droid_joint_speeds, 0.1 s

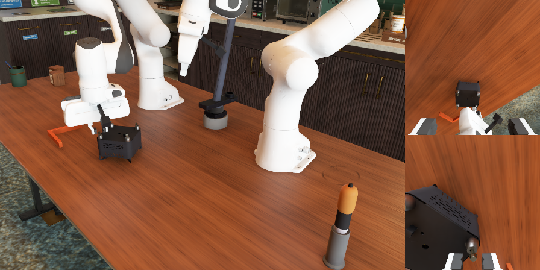R joints -11 29 47 126 -35 41 -196, 495 -34 875, -1 -3 -100, 97 -23 -1, 20. L joints 32 -54 9 166 10 57 -14, 288 158 1085, 12 -13 -98, 73 68 0, 80. Camera 975 980 1368, -61 -66 -43, -74 67 1

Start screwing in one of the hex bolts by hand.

[0.01, 0.02, -0.02, 0.00, -0.02, -0.02, 0.01, 0.75, 0.00, 0.00, 0.00, 0.00, 0.00, 0.00, 0.00, 0.00]
